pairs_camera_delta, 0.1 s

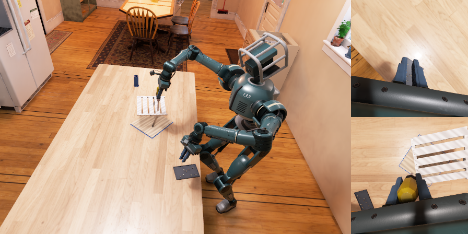R -112 -142 1498, -37 74 57, -16 -65 74, 28. L 40 227 1265, -44 82 37, -57 -57 59, 12. Base. Camera 1180, 9 -76 -64

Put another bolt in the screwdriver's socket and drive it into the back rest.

R: position x=+1 y=-1 z=+0 rotation rx=-0.1 ry=-0.1 rz=+0.0 grip=-13 | L: position x=+1 y=-1 z=+0 rotation rx=-0.1 ry=+0.0 rz=+0.0 | base forward=+3 left=+10 turn_left=+4.8
